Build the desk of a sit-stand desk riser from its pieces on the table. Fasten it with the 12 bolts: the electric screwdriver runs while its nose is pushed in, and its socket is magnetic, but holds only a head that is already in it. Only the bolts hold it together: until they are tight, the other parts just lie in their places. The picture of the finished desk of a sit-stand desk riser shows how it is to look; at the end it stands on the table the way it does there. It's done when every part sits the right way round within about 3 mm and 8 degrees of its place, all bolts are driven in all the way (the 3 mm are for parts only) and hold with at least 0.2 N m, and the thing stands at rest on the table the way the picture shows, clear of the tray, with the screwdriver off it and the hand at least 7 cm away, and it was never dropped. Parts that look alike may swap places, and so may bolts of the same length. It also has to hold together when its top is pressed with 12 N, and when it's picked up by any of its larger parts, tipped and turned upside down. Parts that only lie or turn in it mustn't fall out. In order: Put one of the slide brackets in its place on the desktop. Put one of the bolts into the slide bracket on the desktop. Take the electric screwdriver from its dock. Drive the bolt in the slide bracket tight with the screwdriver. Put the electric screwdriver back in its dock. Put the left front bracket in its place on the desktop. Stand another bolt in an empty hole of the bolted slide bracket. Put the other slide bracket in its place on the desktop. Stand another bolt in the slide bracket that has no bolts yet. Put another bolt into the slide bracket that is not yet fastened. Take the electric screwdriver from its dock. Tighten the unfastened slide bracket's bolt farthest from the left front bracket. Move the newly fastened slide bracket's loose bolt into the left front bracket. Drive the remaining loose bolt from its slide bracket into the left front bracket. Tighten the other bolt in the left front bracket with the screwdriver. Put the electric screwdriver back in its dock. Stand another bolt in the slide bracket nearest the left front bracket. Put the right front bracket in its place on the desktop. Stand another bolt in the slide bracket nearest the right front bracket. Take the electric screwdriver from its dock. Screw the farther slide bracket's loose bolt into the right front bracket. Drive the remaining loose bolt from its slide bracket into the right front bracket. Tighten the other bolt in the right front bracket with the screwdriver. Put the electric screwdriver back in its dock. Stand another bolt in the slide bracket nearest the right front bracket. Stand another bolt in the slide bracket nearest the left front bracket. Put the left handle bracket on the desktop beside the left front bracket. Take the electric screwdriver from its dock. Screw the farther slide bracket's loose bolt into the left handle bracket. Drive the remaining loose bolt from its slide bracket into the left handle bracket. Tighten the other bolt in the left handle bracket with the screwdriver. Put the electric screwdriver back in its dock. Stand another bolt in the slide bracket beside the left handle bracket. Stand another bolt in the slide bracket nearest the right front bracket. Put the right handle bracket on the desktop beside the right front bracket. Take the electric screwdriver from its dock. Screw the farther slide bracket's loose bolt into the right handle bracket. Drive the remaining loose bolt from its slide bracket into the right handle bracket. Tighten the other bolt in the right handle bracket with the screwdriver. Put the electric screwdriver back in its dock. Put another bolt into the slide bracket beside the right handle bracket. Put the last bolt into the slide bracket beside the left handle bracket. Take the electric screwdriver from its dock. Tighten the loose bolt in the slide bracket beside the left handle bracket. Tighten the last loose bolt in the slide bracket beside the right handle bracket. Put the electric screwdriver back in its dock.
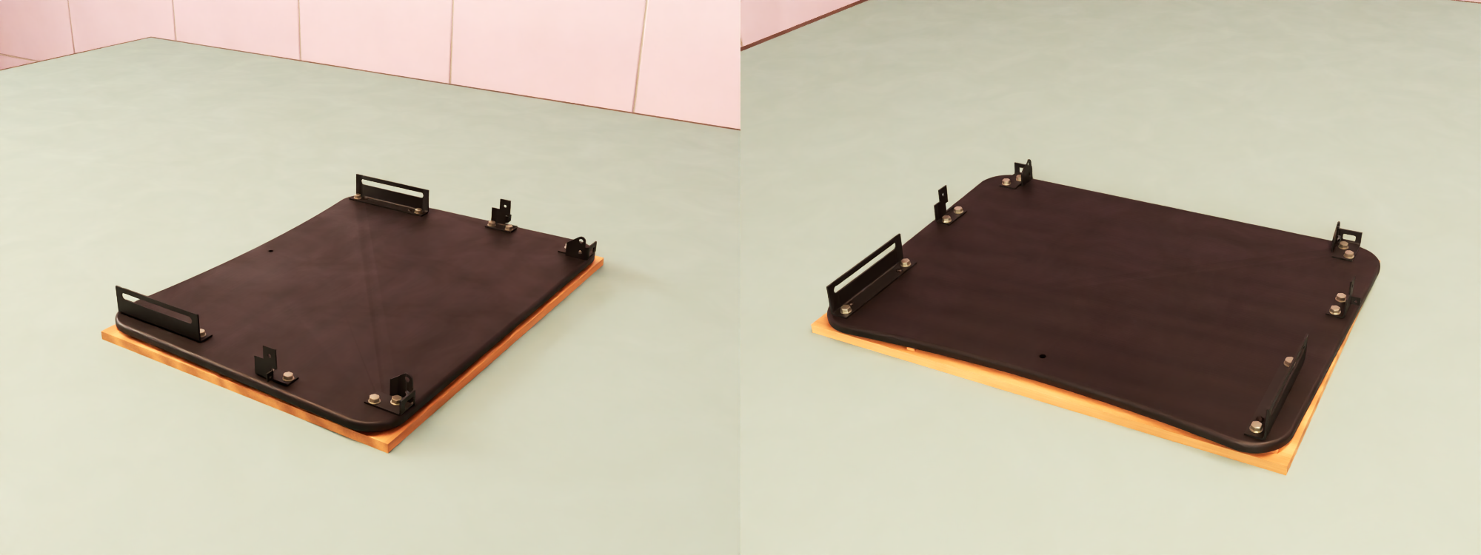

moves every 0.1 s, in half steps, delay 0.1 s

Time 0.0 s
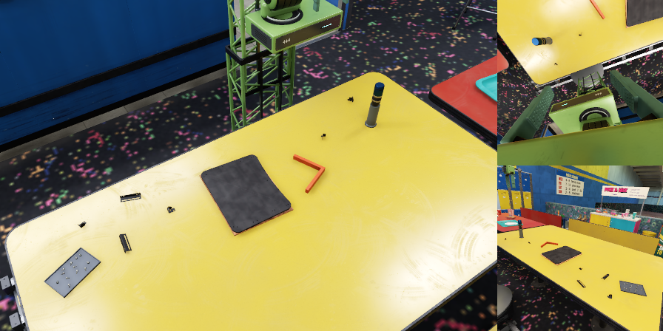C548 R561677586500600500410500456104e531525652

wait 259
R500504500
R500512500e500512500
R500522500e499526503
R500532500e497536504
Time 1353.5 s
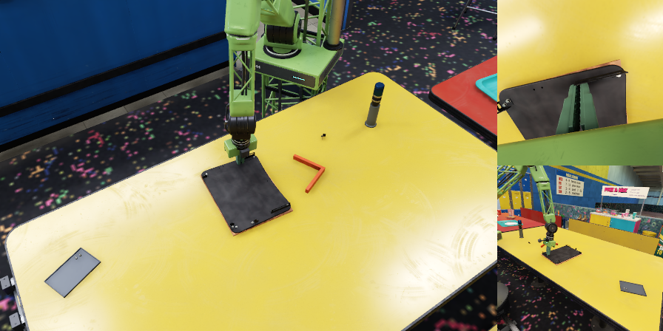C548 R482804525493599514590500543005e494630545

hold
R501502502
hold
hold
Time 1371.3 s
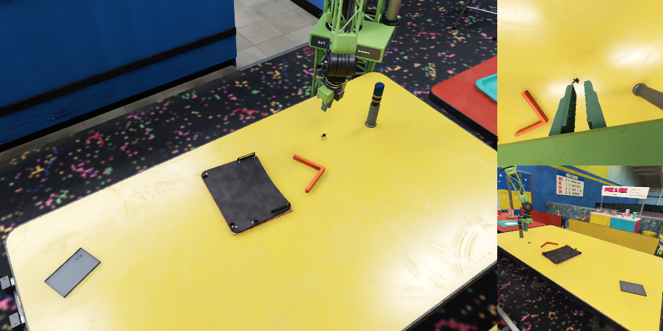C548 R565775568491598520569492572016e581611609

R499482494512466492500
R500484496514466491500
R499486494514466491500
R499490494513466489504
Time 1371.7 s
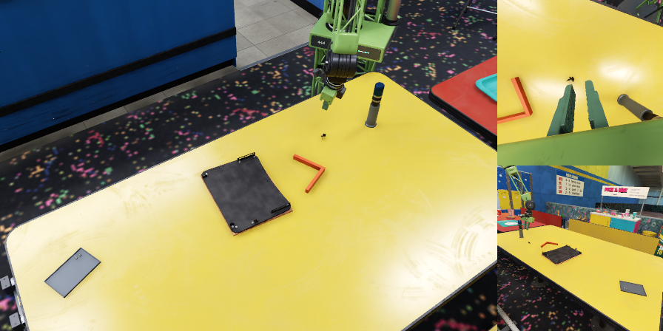C548 R565771567492596527547480586019e582611609

R499490494515466489500
R499494494516466488500
R499496494514468487500
R498496496514468487504
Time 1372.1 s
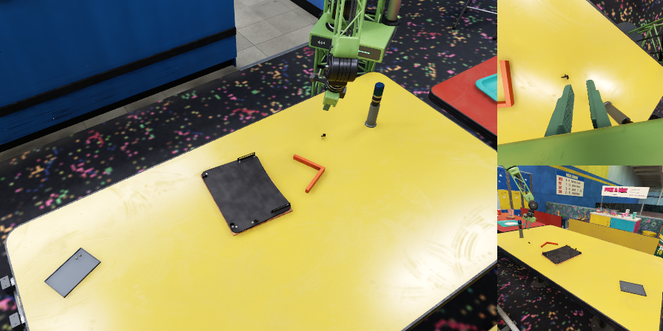C548 R565769565492593535522468592023e582613606

R500498496515468486500
R500502496516470483500
R500504496516470481500
R500506496514470482503
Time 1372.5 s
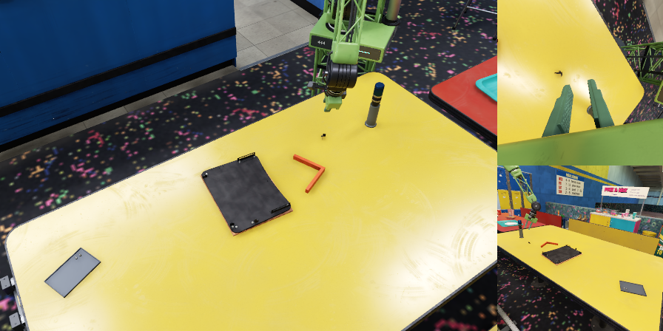C548 R565769565494590543496457590027e581617603

R499508494514470482500
R499510494516472481500
R500514496517472481500
R500514496516472479503
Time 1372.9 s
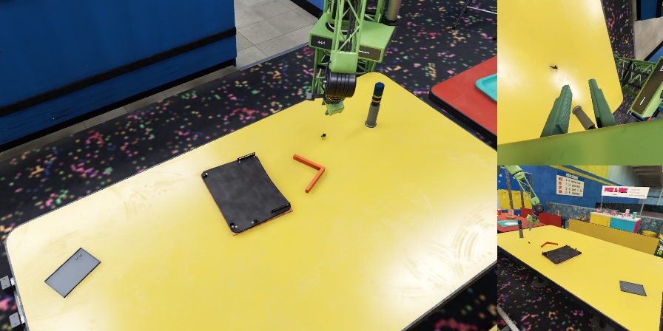C548 R565771563496585552470450581030e580622597

R501516497516474479500
R500518496516476479500
R500522496516476477500
R500522496515476475500
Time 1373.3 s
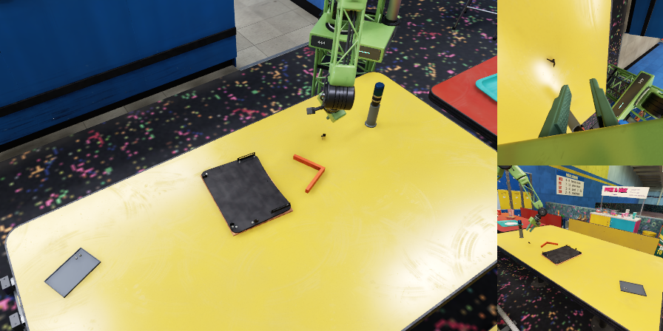C548 R565774563498579561447448566033e579630590

R500522496517476474500
R501524493517476474500
R500526496517478474500
R500526496516478473500
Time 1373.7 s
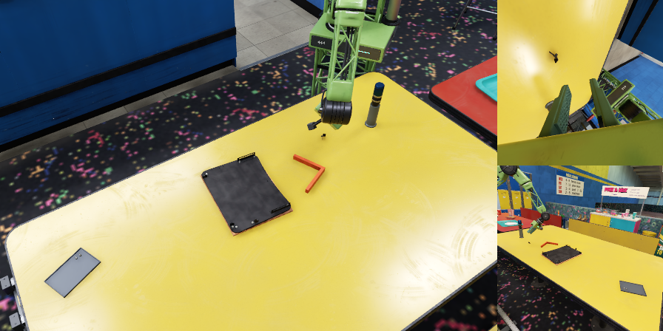C548 R565779561501571570426454549033e577639583

R500528496516480473500
R499530494516480473500
R498532496515482471500
R500534496515482471500
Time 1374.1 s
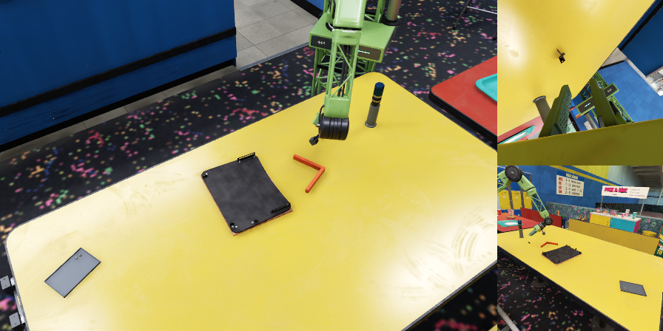C548 R564785560504562578411466531033e575650576

R501536497514484469500
R503540496514484469500
R501538497513486472500
R500534496511490477500
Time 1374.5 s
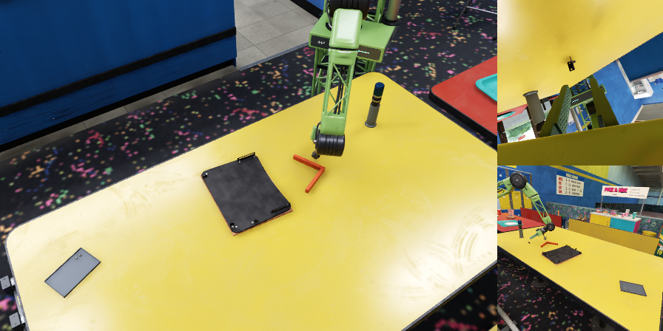C548 R564793559507552585403486517033e573663569

R499526498509492482500
R500522500507494488500
R501512502504498494500
R500504500
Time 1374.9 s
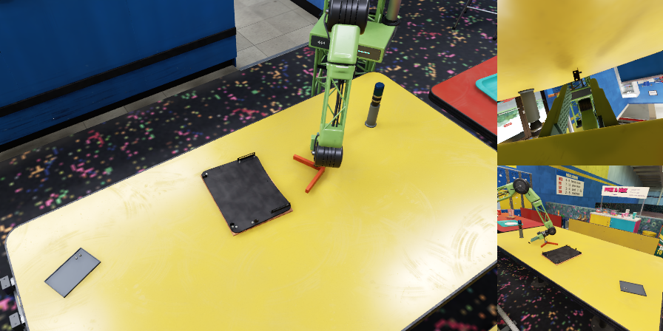C548 R565799559509546588401497512033e572672564

R500500500
hold
hold
hold
hold
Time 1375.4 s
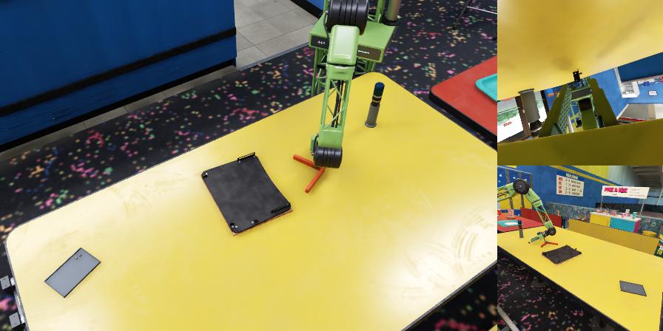C548 R565799559509546588401497512033e572673564

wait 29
R499504503500502500489
R499508507500508500500
R501514511500512500480
R500518513500514500500
R501518515500514500500
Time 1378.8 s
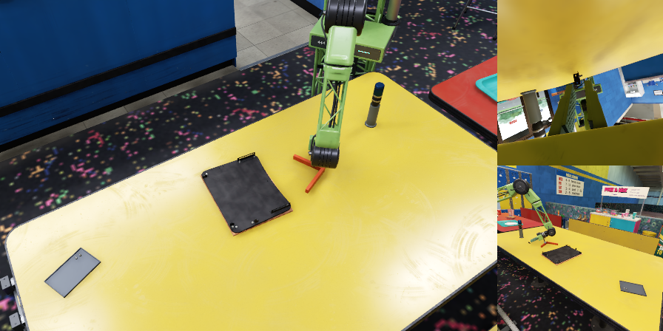C548 R564801560513546588401497517010e570674564

R502512519
R503506516
hold
hold
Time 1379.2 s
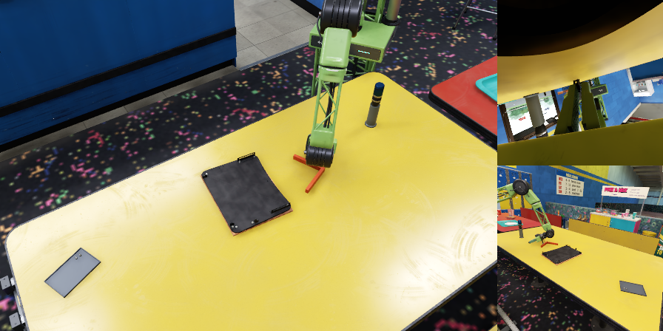C548 R565803564519546587403497523007e567674564

R500500500500502500493
hold
hold
hold
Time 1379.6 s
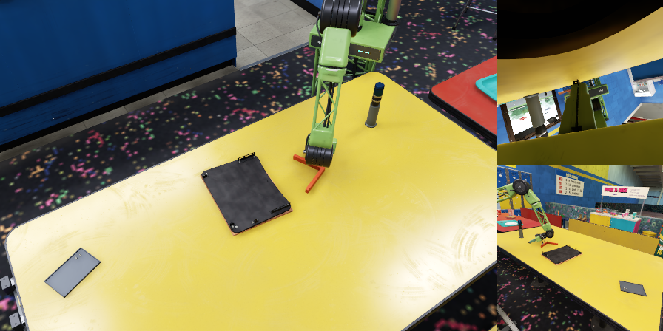C548 R565804564520546587403497524000e566674564

hold
hold
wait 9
R500496500
R497486499499498503500
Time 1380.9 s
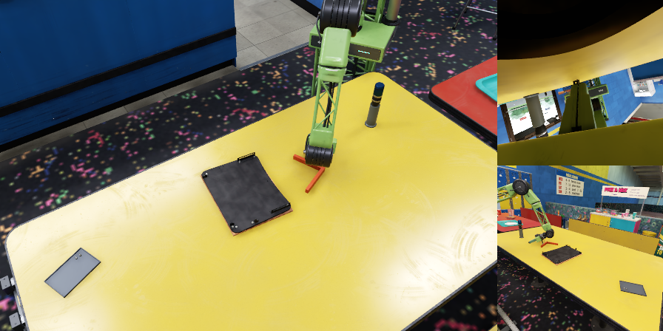C548 R565803564520546587403497524000e566674564

R492476497496498506500
R483472493494496516500
R472472489492494526500
R467474487491492531500
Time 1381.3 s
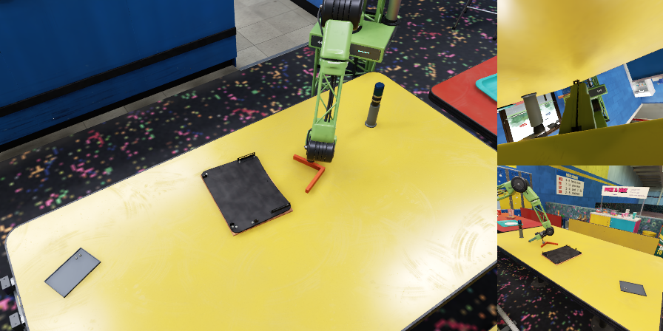C548 R562798563514550586403489522000e567670566

R463478487489490532500
R462478485487492533500
R461478483485492534500
R461478483485492534500
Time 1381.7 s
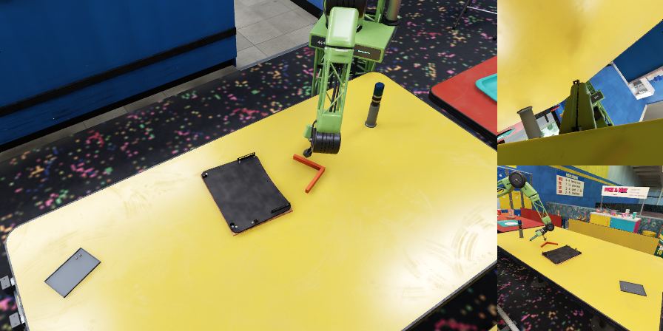C548 R554793560496558581407468518000e571661570

R461478483485492534500
R459480484482494533500
R457480480482494533500
R456482481482494533500
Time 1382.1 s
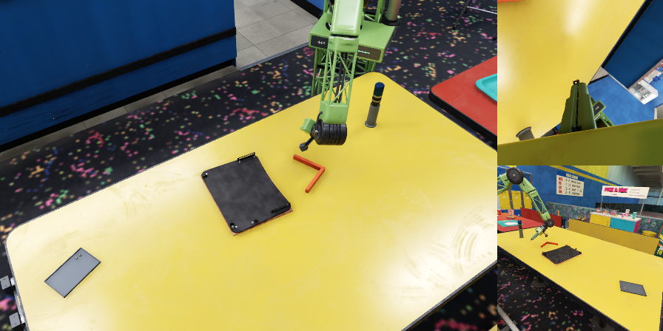C548 R546789557477564573417448519000e573654573

R456484481482494531500
R454482482479494530500
R454482482476494529500
R453484480476494529500
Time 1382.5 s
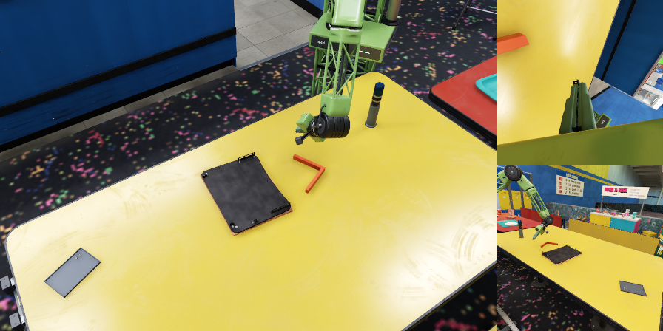C548 R536785553459566563430433525000e575649576

R452484479475494527500
R450484479475494526500
R448482480472494525500
R447486477471494523500
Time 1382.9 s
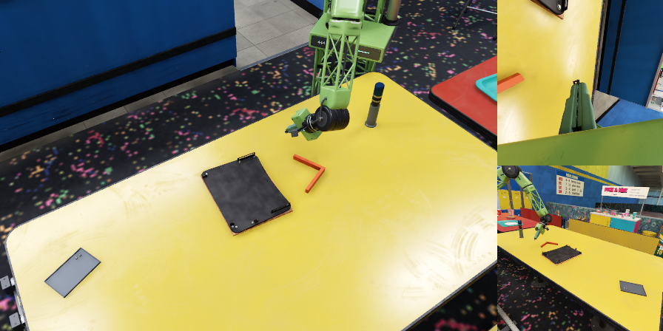C548 R525782549443567548443426536000e575644580

R444488476470494521500
R442490477467496520500
R442490477467496518500
R441494475467496514500
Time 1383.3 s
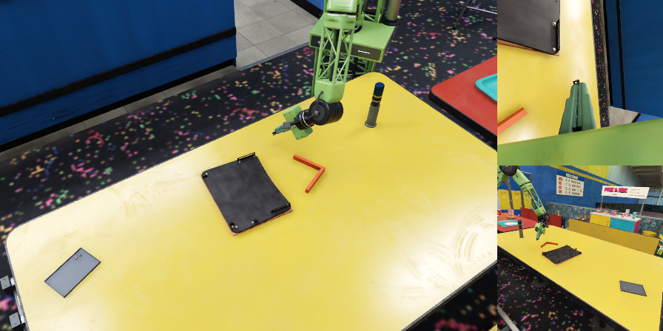C548 R513779544432566531453428552000e571640583

R441496473466496512500
R441498473465496510500
R442500472463496507500
R438502472461496503500
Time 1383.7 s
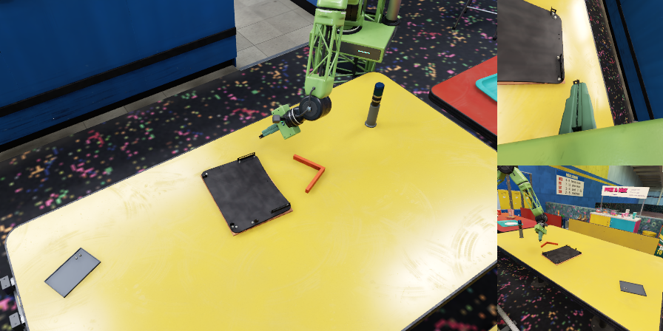C548 R500779538426566512458439567000e565639586

R436504473462498500500
R434510474463498498500
R436514473463498496500
R435518471463500493500
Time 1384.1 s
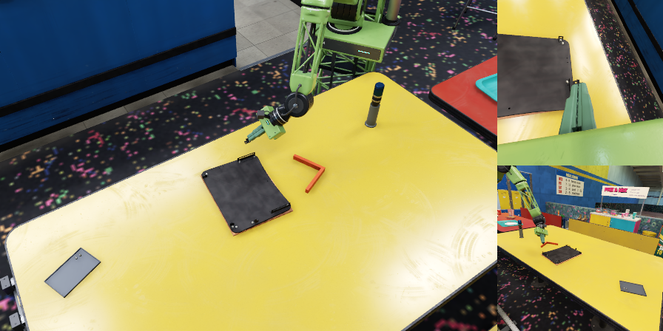C548 R486780532426566493457460581000e556638590

R433520470464500490500
R431524471465500488500
R432526473466500485500
R437528475471500485500
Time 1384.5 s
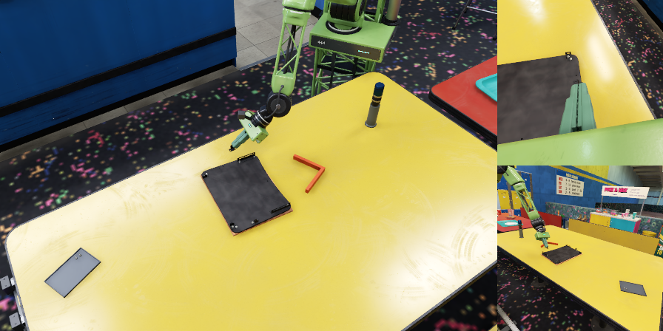C548 R472785525431568476456486588000e544641592

R448528480478500486500
R469528486487500491500
R486526493494500496500
R496514497497500499500
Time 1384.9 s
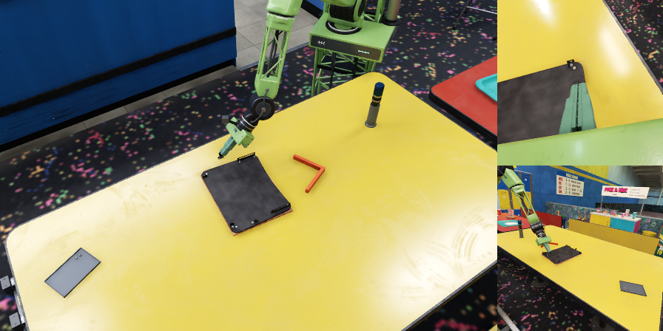C548 R463791522436569467455502589000e533647594

hold
hold
hold
hold
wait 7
